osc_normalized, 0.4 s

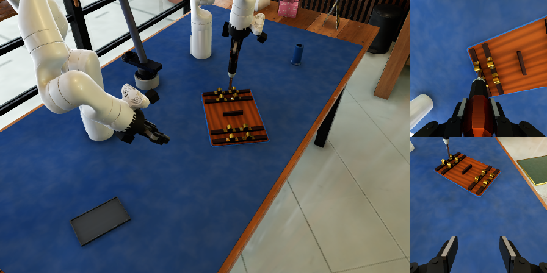R 381 -373 960, 15 62 -77, 97 -25 0, 60. L 362 98 972, -17 16 -97, 33 -92 -21, 30. Camera 875 -877 1617, -40 60 -70, 83 55 0

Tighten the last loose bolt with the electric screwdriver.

[0.000, 0.000, 0.000, 0.000, 0.000, 0.000, -0.40, 0.006, 0.004, -0.046, 0.000, 0.000, 0.000, 0.99]
